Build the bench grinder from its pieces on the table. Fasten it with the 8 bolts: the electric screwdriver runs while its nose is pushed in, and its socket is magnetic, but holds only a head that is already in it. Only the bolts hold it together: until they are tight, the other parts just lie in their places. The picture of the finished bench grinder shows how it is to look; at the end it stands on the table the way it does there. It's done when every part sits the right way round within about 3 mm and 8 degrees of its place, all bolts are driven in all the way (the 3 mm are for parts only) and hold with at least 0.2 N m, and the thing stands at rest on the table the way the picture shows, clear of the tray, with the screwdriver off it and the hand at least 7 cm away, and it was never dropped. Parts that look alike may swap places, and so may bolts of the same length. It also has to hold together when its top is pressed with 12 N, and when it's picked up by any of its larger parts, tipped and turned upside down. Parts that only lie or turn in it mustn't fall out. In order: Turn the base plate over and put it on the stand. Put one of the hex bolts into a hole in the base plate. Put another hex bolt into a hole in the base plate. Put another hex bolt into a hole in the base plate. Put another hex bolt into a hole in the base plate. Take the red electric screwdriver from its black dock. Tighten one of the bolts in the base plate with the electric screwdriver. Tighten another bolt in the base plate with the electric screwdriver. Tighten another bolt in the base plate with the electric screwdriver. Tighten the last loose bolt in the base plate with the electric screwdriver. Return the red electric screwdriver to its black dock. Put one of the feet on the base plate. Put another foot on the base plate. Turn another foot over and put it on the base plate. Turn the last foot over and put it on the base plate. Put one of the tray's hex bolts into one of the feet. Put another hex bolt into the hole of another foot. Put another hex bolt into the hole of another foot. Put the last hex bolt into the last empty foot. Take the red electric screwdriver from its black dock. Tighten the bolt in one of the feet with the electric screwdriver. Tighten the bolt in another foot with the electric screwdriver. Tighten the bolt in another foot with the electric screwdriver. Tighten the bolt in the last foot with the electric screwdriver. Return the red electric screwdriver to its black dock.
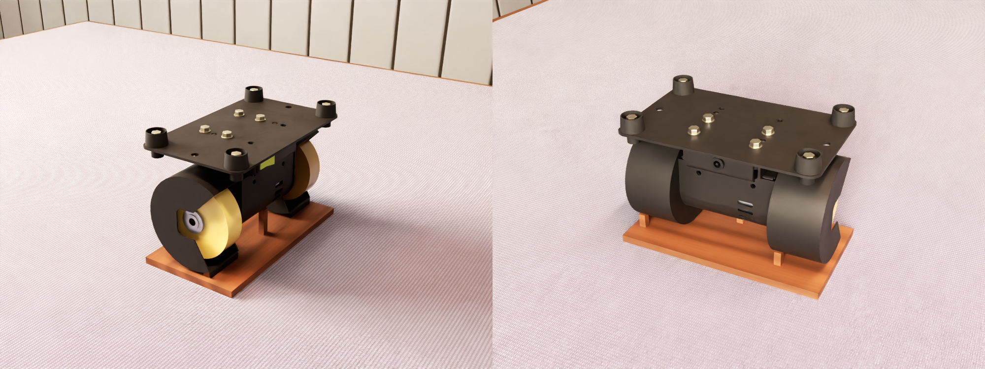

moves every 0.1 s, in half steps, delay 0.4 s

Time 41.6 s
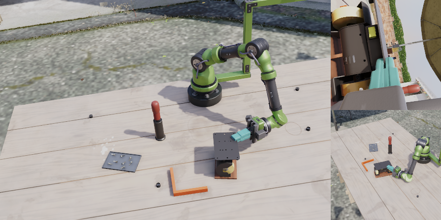C540 R539778528411497454503400502002e570713590

hold
Re545514550
hold
hold
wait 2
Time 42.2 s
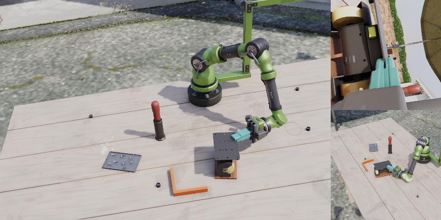C540 R539778528412497453503400502002e570713590

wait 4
R498500499
hold
R499500498
hold
hold
R500500500
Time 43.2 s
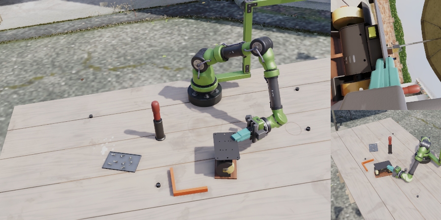C540 R539778528412497453502400502002e576715596

R502500501
R502500499
hold
R500500500
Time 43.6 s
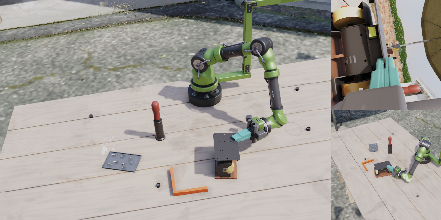C540 R539779528412497453502400502002e576715595

R500500500500498500500
hold
R498500499
hold
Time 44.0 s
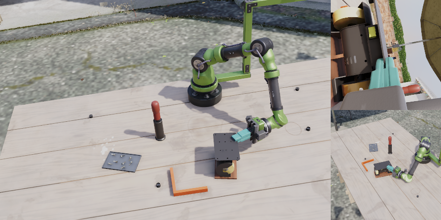C540 R539779528411497454503400502002e576716595

R498502501
R496502501
R496500501
hold
R494500500
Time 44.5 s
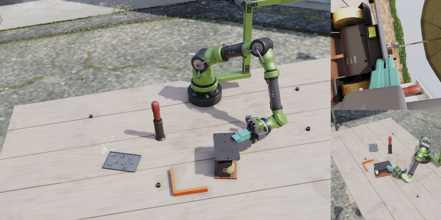C540 R539779528412497453503400503002e576715595

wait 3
R496502501
hold
R498500501
hold
hold
R498500501
hold
hold
Re535522542
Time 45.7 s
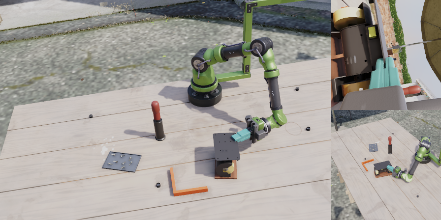C540 R539779528412497453503400503002e576715596

hold
hold
R498500501
hold
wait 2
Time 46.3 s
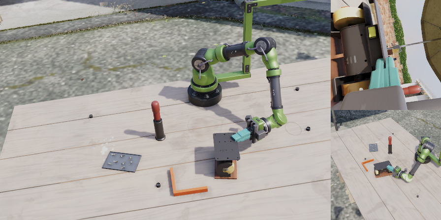C540 R539779528412497453502400502002e581718601

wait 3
R500500500500502500500
R501500498501506498500
R502500499502506499500
R501500498502506499500
R501502498502506499500
R502502501502506499500
R502502501502506499500
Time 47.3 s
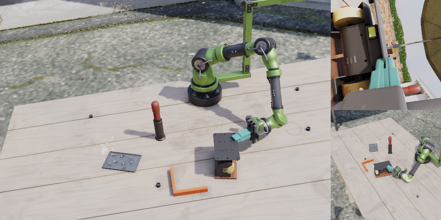C540 R539779528411497454502400502002e581718600

hold
R502500499501504498500
hold
R500500500500504500500
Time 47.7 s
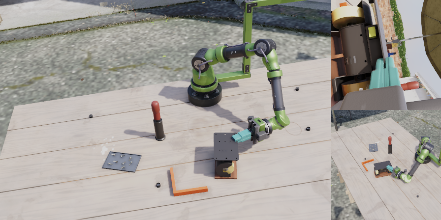C540 R539778528409497458502400501002e581719599

R500500500500504500500
hold
R502500501501502498500
R502500501501500498500
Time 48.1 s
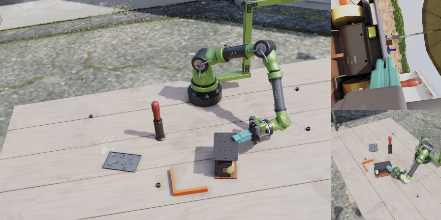C540 R539779528408499461501400500002e580720599

R502500501502496499500
hold
hold
hold
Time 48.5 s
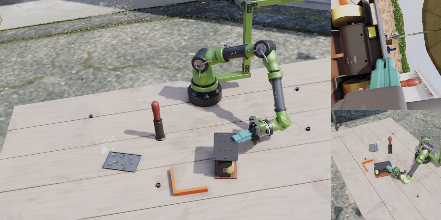C540 R539779528408499462501400500002e580720598

hold
hold
hold
Re514508521
R502502501501498498514e514508521
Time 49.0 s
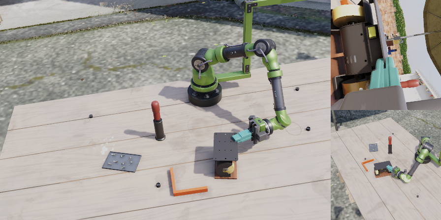C540 R539778528408500461500400500002e580719599

R502502501501498498510
hold
hold
hold
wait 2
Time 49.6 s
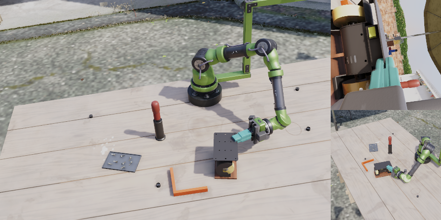C540 R539779528408500460500400500002e582720601

R504500499
R511500499e495498494
R521500498e493498488
R528498496e493500488
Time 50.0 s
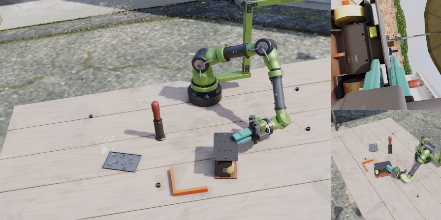C540 R539779528408501460500400499016e582720601

R528498496
R523498499502500501500e496502493
R516498501513500504500e489492488
R508494502525500506500e483482486
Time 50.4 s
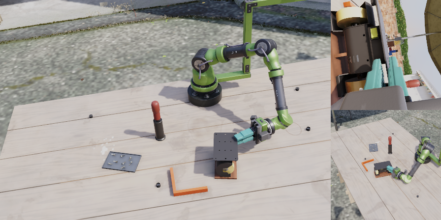C540 R542779527408501460500400499012e581720600

R501488502543498511500
R501482504560496516540
R500480506568496519540
R500480506571494520540
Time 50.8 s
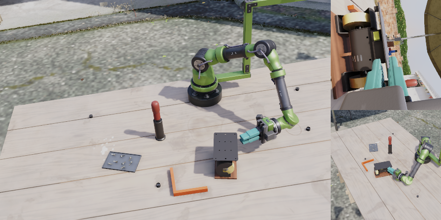C540 R547778527408501460501400495012e580720598

R500482506572492518540
R500482506572490518540
R500480506569488519540
R502480507569488519540
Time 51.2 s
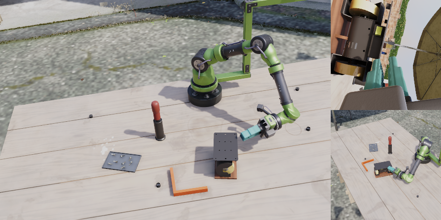C540 R548775528409508460509408461012e576713598

R502480507568486519528
R500482506562484515500
R501488504546488512500
R501492502531492509500
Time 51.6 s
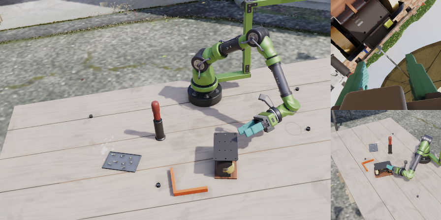C540 R548771529410519460526449418066e572705600

R499496502515496505500
hold
R500500500
hold
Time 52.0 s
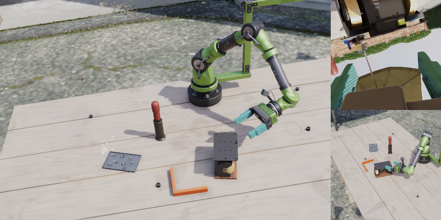C540 R548767531412527461538493408094e568700602

hold
hold
hold
hold
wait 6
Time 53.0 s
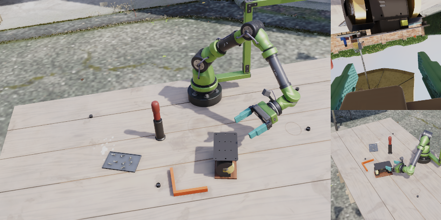C540 R548767531412528462540500408094e568699602

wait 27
R494492498499504498500
R484484497499508496500
R461488497497518489500
R436496497494530479500
R420500496491540474500
R411504498490546472500
R408506501488550471500
R407508503485550473500
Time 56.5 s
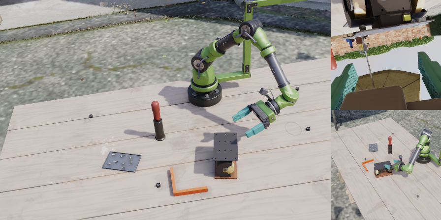C540 R544764531411531468533497406094e565697601

R410510502483550474500
R414512501481550473500
R416512501480550475500
R414514501480550477500
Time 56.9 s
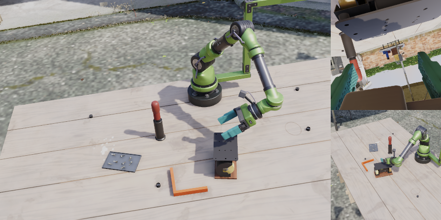C540 R525765531413548495498486401094e555694594

R416516501479550479500
R420514501479550481500
R422516501479550481500
R422518501476550482500
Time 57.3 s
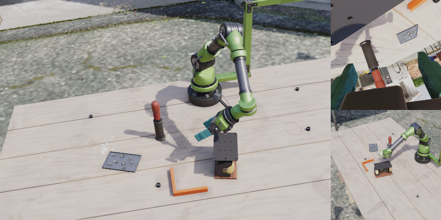C540 R505768531427565519457477413094e543692588

R424518504476550484500
R422518501475550486500
R422520503477550487500
R419522504476550489500
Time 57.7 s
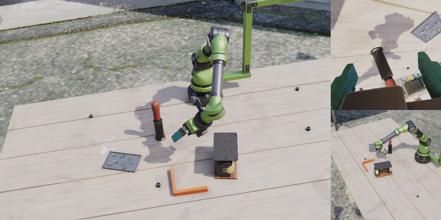C540 R487771532448579532424474440094e531692583

R417524504474552488500
R417524504474552490500
R415524505475552492500
R413526505475552492500
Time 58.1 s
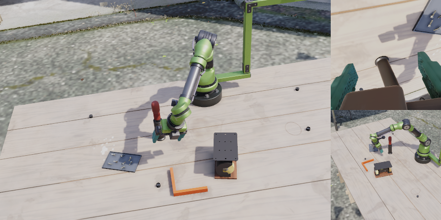C540 R470775532470590532405476479094e518694579

R412528507473552492500
R412526507475550494500
R419522506476546495500
R431520508480540496500
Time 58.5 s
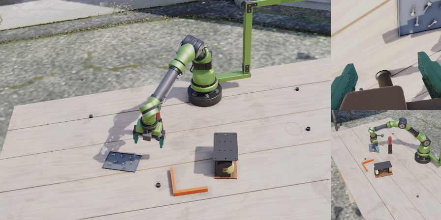C540 R451781534488597522404483522094e504698578

R454522507488526498500
R476524503494514500500
R490516499
R498506499
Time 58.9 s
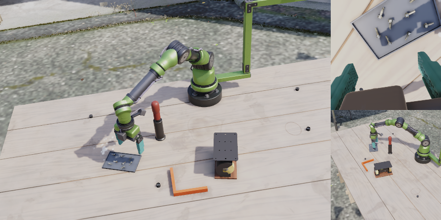C540 R432786535499600506419496559094e490703578

hold
hold
hold
hold
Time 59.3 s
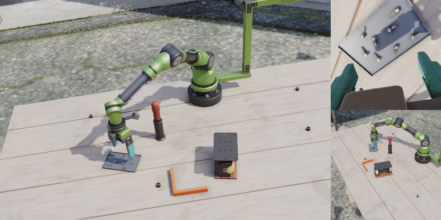C540 R426791536500600500428500570094e485706579

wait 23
R502498501500496500500
R505498504502492499460
R511496505507480496460
R517492505510468495460
R521494506512462493500
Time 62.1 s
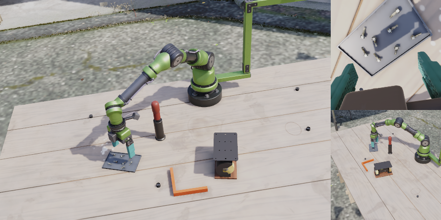C540 R426791536500600500428500569094e485706579

R521498506513462491462
R517514505511468493500
R510532503508480494500
R505536504505490497500
